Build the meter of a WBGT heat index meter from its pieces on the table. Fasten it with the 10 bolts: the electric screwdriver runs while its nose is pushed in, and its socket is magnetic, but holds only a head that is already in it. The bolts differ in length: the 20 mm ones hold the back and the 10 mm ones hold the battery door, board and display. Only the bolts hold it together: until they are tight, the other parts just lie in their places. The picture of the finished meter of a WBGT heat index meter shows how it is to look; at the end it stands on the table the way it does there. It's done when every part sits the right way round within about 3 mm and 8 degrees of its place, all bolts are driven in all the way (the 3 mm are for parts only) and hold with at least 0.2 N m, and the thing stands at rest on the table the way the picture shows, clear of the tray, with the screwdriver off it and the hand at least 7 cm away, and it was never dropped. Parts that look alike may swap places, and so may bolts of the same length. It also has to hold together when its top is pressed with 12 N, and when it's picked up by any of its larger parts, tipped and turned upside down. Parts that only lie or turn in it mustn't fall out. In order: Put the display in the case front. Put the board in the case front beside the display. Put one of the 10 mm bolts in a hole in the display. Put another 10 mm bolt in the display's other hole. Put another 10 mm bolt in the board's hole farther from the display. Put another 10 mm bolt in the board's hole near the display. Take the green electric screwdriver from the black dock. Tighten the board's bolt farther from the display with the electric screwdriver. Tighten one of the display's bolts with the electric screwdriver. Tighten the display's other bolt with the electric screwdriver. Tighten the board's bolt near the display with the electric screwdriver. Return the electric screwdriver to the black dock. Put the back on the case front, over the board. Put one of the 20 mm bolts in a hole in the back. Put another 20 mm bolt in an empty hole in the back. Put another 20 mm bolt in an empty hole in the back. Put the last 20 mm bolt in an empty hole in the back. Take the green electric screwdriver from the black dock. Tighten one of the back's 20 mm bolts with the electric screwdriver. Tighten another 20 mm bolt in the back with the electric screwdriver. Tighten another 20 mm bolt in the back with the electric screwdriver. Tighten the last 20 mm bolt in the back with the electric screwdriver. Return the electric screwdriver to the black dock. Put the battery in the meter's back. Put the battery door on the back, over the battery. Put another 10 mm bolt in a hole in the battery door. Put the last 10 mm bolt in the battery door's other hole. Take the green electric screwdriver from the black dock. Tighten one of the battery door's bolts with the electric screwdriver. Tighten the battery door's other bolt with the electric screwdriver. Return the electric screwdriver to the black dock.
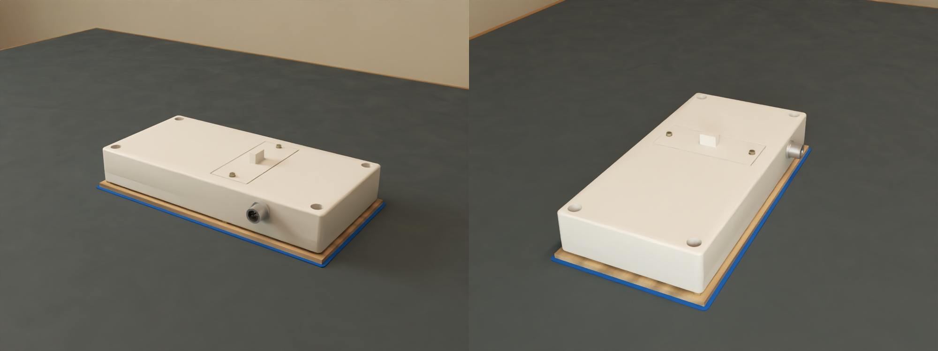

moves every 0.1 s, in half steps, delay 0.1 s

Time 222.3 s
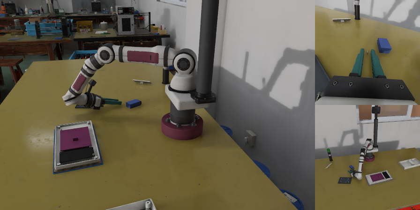C524 R452635558573535558563496423022

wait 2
R500500500497500503500
R500500497495502506500
R499500499488500516500
R499498499479500526500
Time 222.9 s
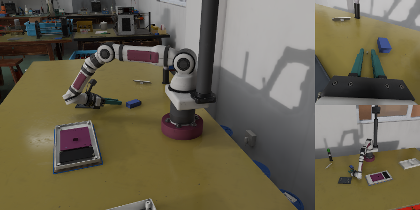C524 R452635557573538557563496422022

R497498497471500538500
R496496496465502544500
R496496496464502546500
R496496496464502546500
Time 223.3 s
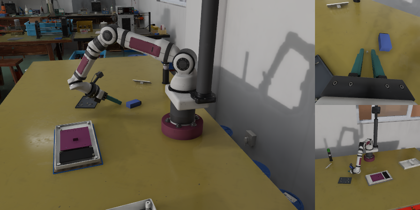C524 R452636557560564548564496424022

R497498500464502546500
R499500501463502547500
R499502501463500547500
R499504501464500546497
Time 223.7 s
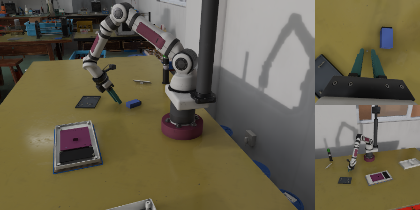C524 R451637556535590527564497424022

R501504501467500543508
R501502501471500538500
R499500501480502528497
R499500501488502516500
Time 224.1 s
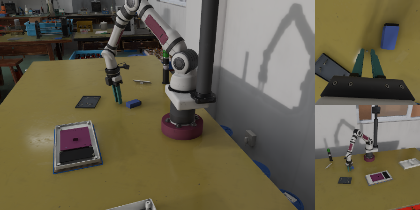C524 R450638555506600504565499424020

R500502500493500507500
R500500500497500503497
R500500500500500500500
hold
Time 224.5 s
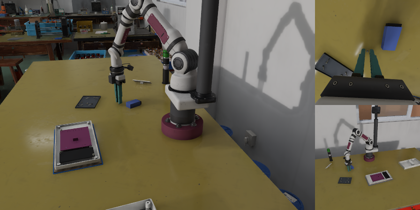C524 R450638555498600498565500424013

hold
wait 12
R500500500500500500497
R500500500500500500508
hold
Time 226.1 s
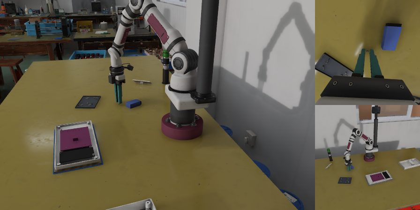C524 R450638555498600498565500424013

R500500500500500500497
hold
hold
R500500500500500500497
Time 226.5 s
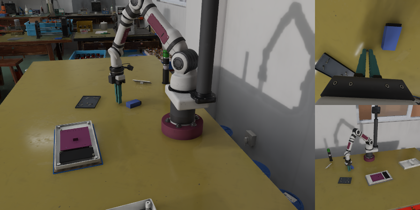C524 R450638555498600498565500424006

hold
hold
R500500500500500500508
hold
hold
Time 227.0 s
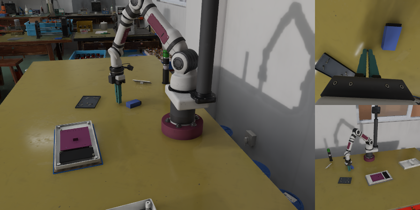C524 R450638555498600498565500424005

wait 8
R500498500500500500490
R500492500
R500486497
R500480492500498500500
